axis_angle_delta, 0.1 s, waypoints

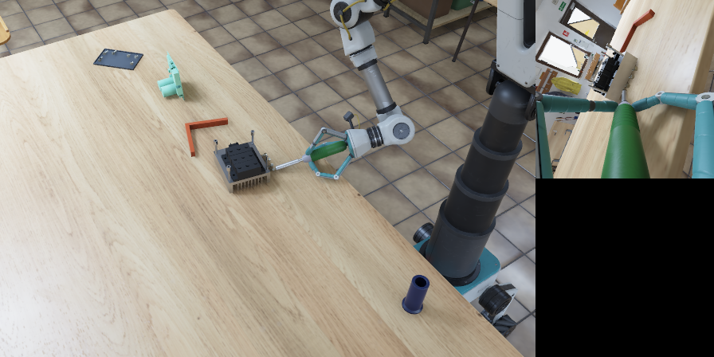R 392 -331 30, 87 -39 -29, -26 12 -96, 22, tips 0 -17 165, 15 10 166, -15 10 165. Base. Camera 1102 575 1141, -38 -58 -72, -84 54 1

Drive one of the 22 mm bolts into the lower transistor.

position: 0.3 -0.1 0.1; rotation: 0.31 0.70 0.64 0.4; gripper: 0.8; thumb: 0.0 1.4 -0.7; index: -2.3 -1.1 -1.6; middle: 2.1 -1.2 -1.4
base: 0.0 0.0 0.0
